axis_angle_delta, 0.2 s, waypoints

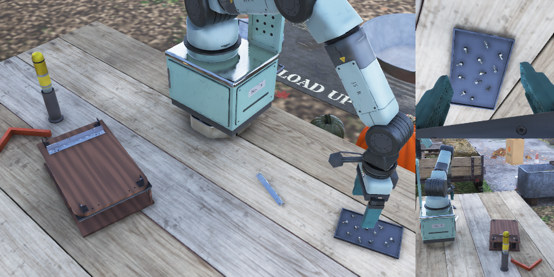R 102 527 77, 0 -1 -100, -78 -62 0, 87. Camera 835 708 871, -56 -51 -66, -67 75 -1

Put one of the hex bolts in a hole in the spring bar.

position: -0.3 0.5 -1.9; rotation: 0.02 0.02 1.00 11.1; gripper: 5.4
